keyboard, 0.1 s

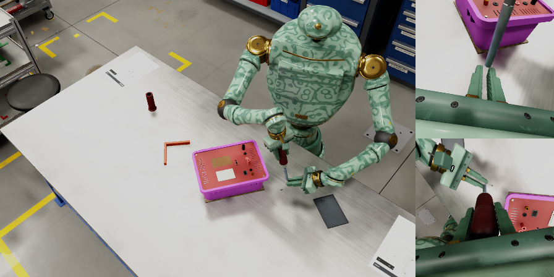R 230 1258 961, 21 98 -7, -87 16 -47, 35. L 279 1439 943, -80 54 27, 32 0 95, 9. Base. Camera 1521, -4 76 64, 100 6 0

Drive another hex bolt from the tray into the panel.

R> x12 L> d3 f3 w1
